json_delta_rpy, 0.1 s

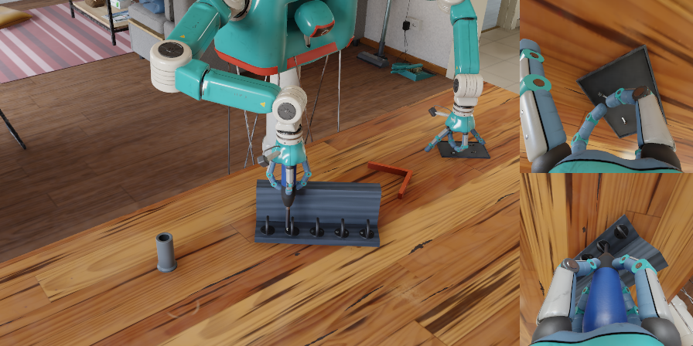R 433 -422 918, 1 1 -100, -75 66 0, 28, tips 0 -20 123, 20 0 122, 0 21 123, -22 0 122. L 499 252 779, 0 0 -100, -88 48 0, 4, tips 0 9 111, 96 0 109, 0 -9 111, -94 0 110. Base. Camera 1240 -1269 1702, -62 57 -54, 68 73 0

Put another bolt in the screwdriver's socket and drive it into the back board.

{"right": {"grip": 0.10}, "left": {"grip": 0.04}}
